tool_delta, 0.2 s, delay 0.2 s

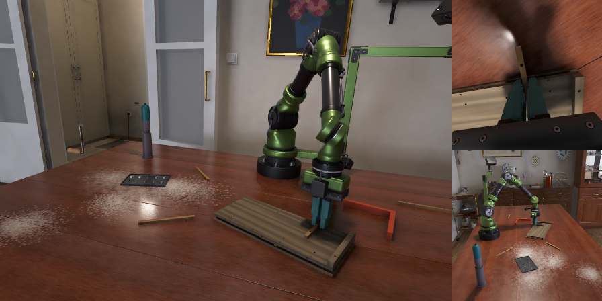R 240 340 594, 0 100 -1, 76 -1 -65, 10. Camera 371, 1 27 96, 100 -3 0

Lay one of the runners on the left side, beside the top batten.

R500500500500500500497
